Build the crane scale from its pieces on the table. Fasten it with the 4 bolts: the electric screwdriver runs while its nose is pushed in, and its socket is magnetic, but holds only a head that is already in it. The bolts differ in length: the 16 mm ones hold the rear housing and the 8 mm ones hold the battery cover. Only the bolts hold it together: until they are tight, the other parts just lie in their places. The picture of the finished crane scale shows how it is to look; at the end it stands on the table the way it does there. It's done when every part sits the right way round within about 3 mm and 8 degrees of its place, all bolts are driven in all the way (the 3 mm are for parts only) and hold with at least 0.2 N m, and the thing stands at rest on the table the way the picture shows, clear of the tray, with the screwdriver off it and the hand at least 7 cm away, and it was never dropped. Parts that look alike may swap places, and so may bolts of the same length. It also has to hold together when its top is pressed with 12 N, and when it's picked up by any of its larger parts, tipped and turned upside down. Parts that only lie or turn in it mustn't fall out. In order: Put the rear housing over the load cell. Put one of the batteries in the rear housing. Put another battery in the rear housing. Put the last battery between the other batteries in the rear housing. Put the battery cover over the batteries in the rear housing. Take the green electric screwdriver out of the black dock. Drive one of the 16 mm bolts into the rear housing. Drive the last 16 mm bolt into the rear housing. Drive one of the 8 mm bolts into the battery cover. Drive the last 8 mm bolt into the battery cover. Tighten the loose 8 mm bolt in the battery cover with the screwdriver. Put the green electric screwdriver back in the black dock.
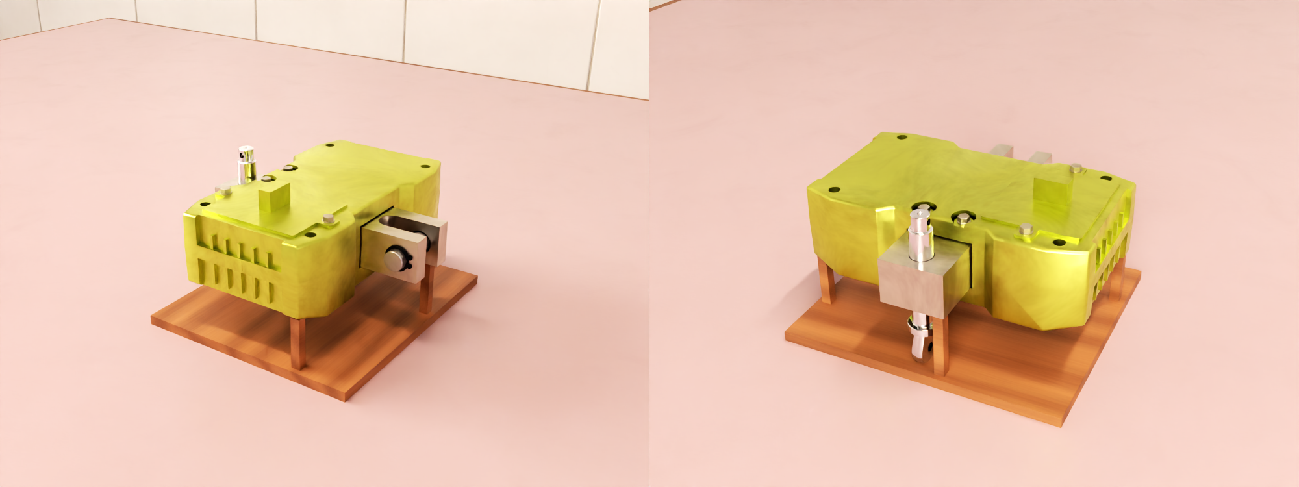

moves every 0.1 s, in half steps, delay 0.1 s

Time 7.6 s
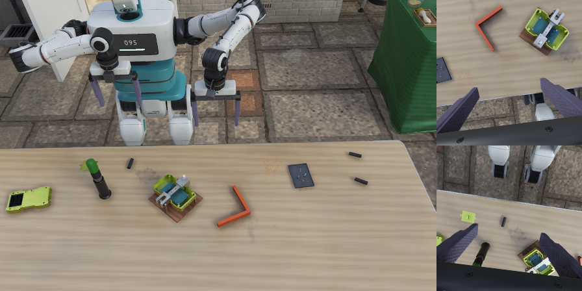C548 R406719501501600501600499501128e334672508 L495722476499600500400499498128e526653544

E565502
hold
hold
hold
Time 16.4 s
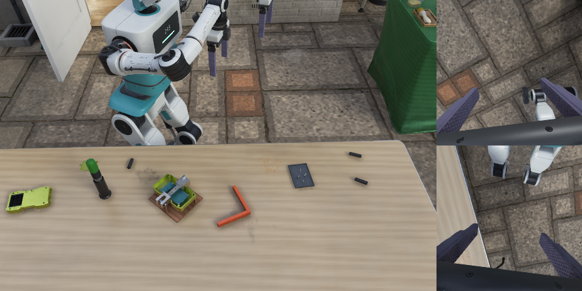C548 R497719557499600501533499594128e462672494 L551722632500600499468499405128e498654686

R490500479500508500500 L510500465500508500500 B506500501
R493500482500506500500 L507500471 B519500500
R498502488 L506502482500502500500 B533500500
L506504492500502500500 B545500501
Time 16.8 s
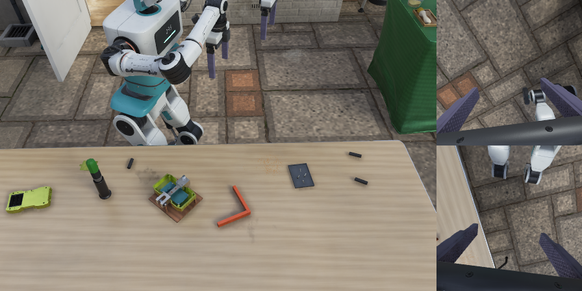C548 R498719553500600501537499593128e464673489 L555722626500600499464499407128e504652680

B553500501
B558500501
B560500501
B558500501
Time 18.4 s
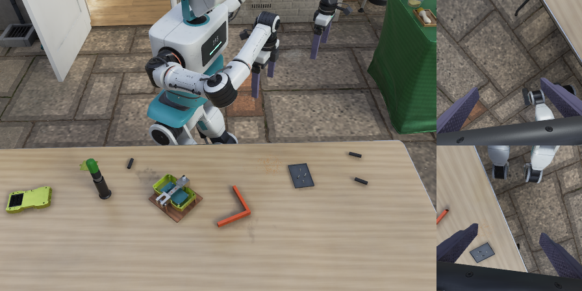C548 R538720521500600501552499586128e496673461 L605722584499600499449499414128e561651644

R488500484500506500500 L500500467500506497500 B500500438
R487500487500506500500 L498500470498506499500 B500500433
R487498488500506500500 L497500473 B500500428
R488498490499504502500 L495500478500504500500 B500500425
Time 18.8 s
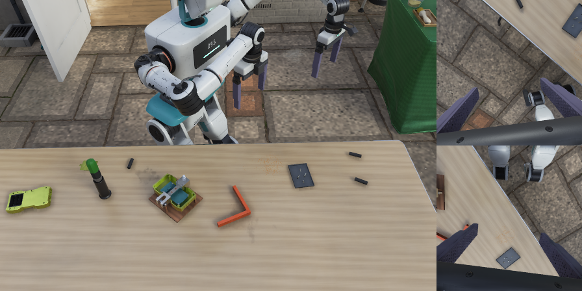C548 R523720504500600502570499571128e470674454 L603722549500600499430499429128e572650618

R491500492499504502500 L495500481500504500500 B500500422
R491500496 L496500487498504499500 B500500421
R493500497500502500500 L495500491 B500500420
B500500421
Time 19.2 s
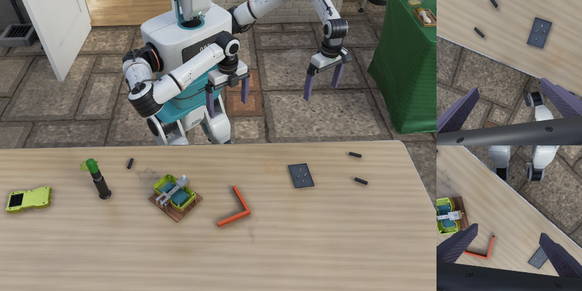C548 R502719490500600501587499550128e439674454 L592723512499600500414499450128e579650586

L500500500500500500500 B500500422
R502500500 L502500502 B500500424
R506500501500498500500 L505500507500498500500 B500500428
R508500503 L509500511 B500500433
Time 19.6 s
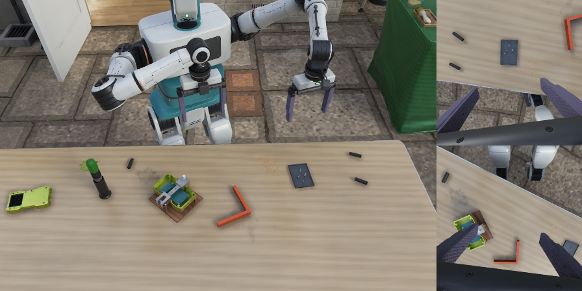C548 R480719482501600501596499527128e411674463 L573722482499600500404499472128e578650557

R512500502500496500500 L513500513500496500500 B500500438
R514500502500496500500e512492502 L514498516500496500500 B500500444
R516500501500496500500 L517498517498496500500 B500500451
R518498502500494500500 L522500520498494500500 B500500459
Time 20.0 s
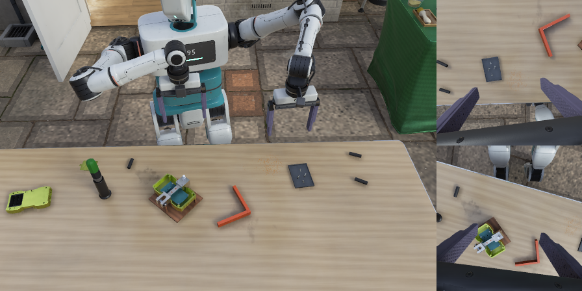C548 R464720480501600501599499511128e393673474 L555722464500600500401500489128e574650537

R522500501500492500500 L527502521500492500500 B500500467
R524500500500492500500 L528500522500492500500 B500500475
R524500499500494500500 L529500523500494500500 B500500483
R525500501500494500500 L529500523500494500500
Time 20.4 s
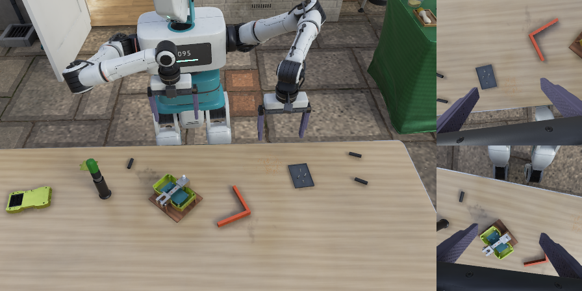C548 R459719480501600501600499505128e387673481 L549722459500600499400500494128e574651530

R525500501498492500500 L530500524500492502500 B507500499
R520500500498494500500 L527500521500492502500 B521500501
R514502497500496500500 L516502509502496500500 B533500500
L506504499 B536500500
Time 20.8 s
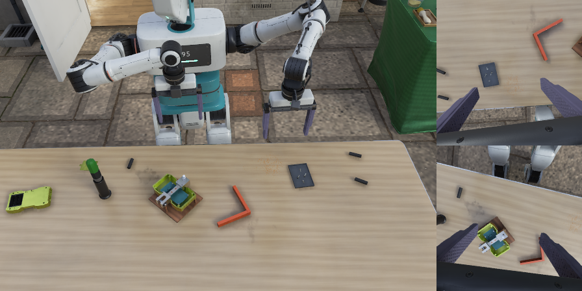C548 R463719477501600500600499509128e391672478 L554722460499600499401499490128e579652531

B528500500
hold
hold
hold
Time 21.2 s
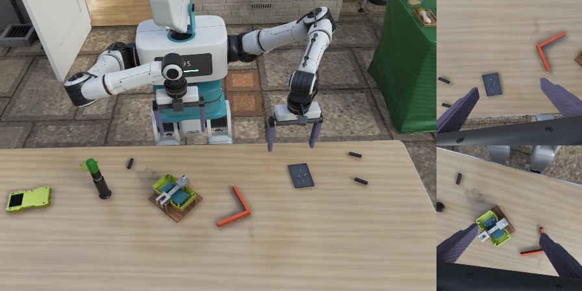C548 R465720464501600501600499510128e393672466 L556723447499600500401499490128e580652519

hold
hold
hold
hold
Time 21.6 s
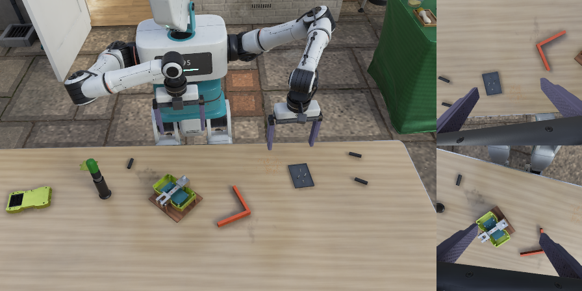C548 R465720465501600501600499510128e393672467 L556722449499600500401499490128e580652520

hold
hold
hold
hold
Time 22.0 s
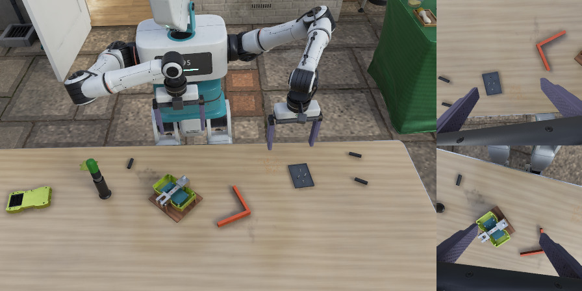C548 R465719466501600501600499510128e393672467 L556722449499600500401499490128e580652520

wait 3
L503500497498500500500
L507500494496498501500
L512500489492496502500
L519500484488494503500e510500516
L526500480486492503500
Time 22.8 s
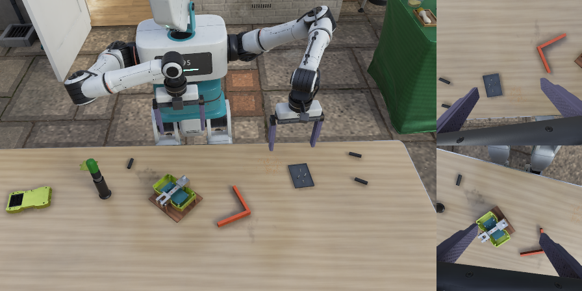C548 R465719466501600501600499510128e393672467 L558722447499600497401498488128e581653521

L530500477482492504500e514502526
L535498474478490503500
L541496471476490503500e518508533
L546496467473490506500e520510536
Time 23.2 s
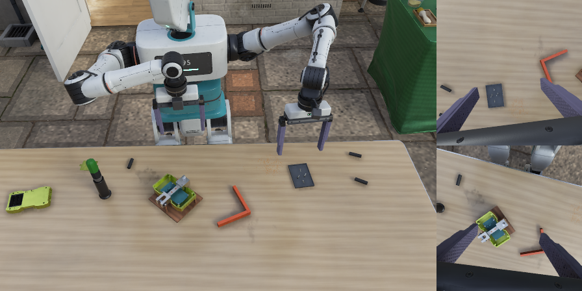C548 R465719466501600501600499510128e393672467 L564722442497599483402494482128e584653526

L551494464469488507500
L553492464467488507500e524518542
L555492463465488508500
L555488461463486508500e522526544
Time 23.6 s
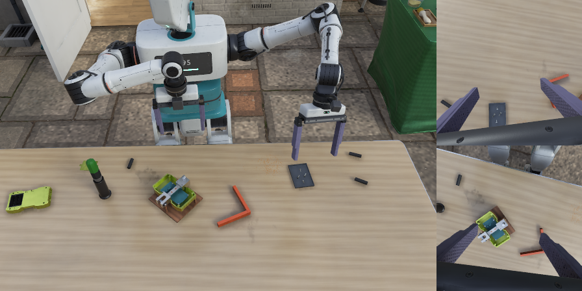C548 R465719466501600501600499510128e393672467 L575721435494592461404484476128e589657535

L555488463461486509500e522528544
L553486464459488507500e524538546
L550484464455490510500e524546544
L547480463453492510500e521552540
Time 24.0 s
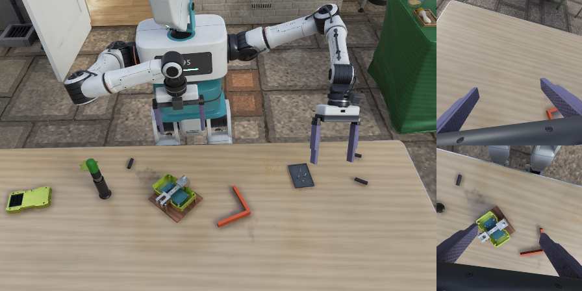C548 R465719466501600501600499510128e393672467 L587718427493576435408470474128e595664545

L543474464452492506500e518558537
L542468466449492503500e515562531
L540458469446496496500e514564528
L541446471444498486500
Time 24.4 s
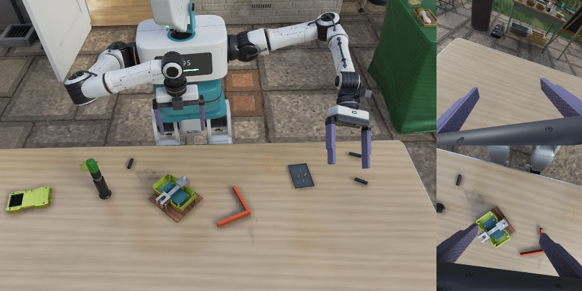C548 R465720466501600501600499510128e393673467 L597713419494547412411457483128e599677553

L543432474441498472500
L545422482443500455500e505552503
L541416491447498438500
L536416498453498426500e502542491
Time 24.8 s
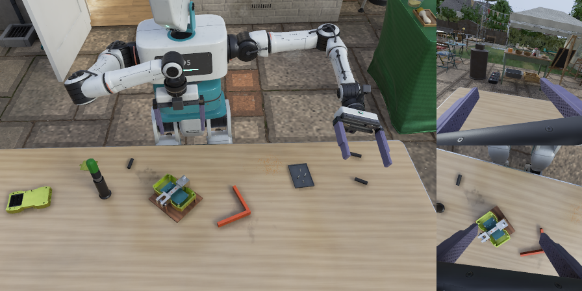C548 R465720465501600501600499510128e393673467 L606698414499506400404473499128e601690556

L523420503458496421500e501532485
L503436505463496418500e500530482
L486450503465498416500e500530480
L470462505469502415500
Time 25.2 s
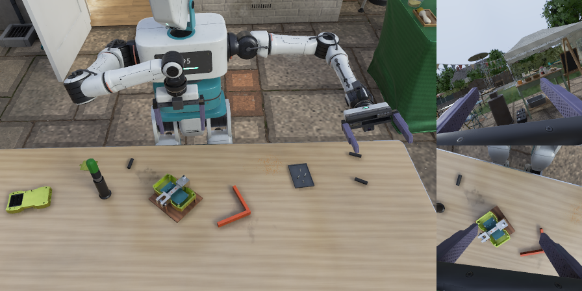C548 R465719466501600501600499510128e393672466 L610682414494475403405532498128e601697553

L454476504473504414500e499516476
L441496503475506415500
L433512503477510415500e498508472
L429536501481512414500
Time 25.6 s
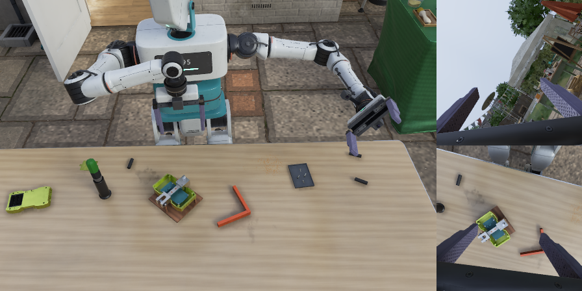C548 R465719466501600501600499510128e393672467 L600676415471466411444582487128e600701548

L429548503481516414500e497500468
L435566504486518417500
L446574506490520418500e497492468
L457588509494522419500
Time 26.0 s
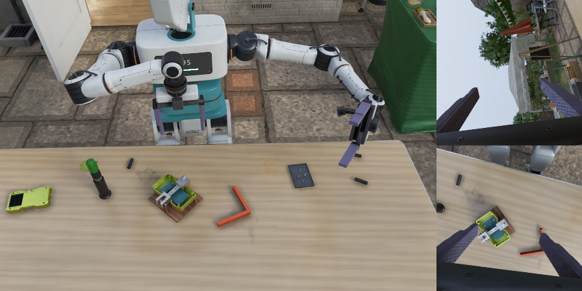C548 R465719466501600501600499510128e393672467 L585687416443483420504597477128e600701541

L472592514499524422500e495484466
L490596519502526424500
L507594523504526427500e495478468
L524592527509526430500
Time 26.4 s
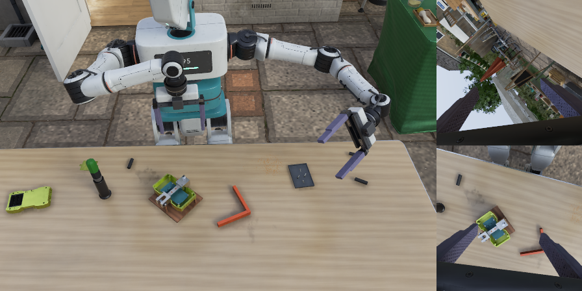C548 R465719466501600501600499510128e392671466 L578707419430520432553578468128e598698534

L540578534512524434500e494474475
Re502504502 L552570540517522439500
L565558545518520443500e493470479
Re500504502 L574546547521518446500
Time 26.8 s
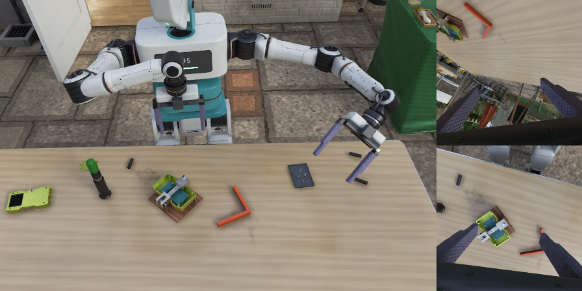C548 R465719466501600501600499510128e393672466 L586725426439559448579547461128e597694529

L577530553522516450500e493464485
L580524556523514454500
L580506554522512458500
L576502557525508464500
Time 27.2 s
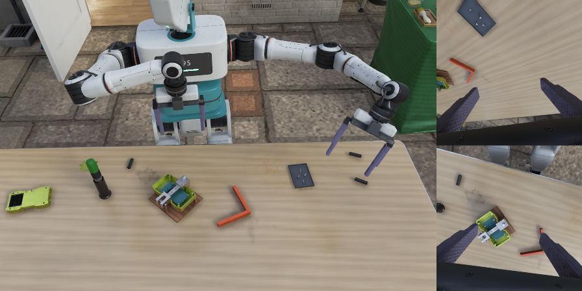C548 R465719465501600501600499510128e393672467 L604732438461586466587521455128e596687526

L571494554524506468500e492470490
L565488551522506471500
L558482551519504475500
L549482546518502480500
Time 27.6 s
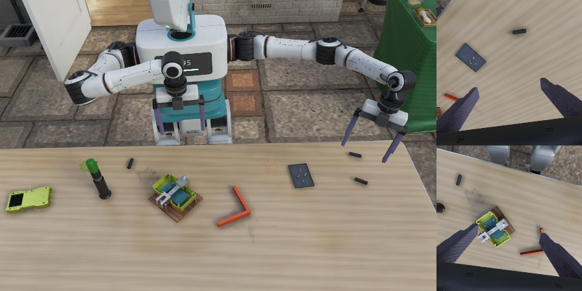C548 R465719466501600501600499510128e393672467 L620731450483597483588507452128e594681524

L542482542517500482500
L534482535515500484500
L529484528512500489500
L521488522508498492500
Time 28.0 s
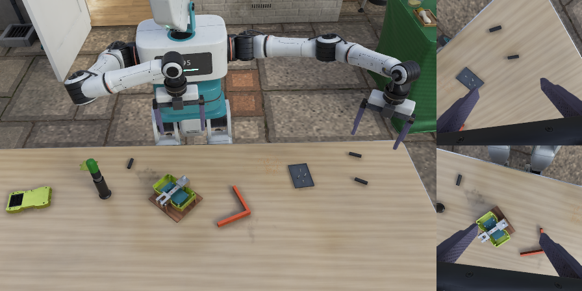C548 R465719466501600501600499510128e393672467 L629726459496600495588501452128e594678524

L514492515505500495500
L506494509503500497500
hold
hold
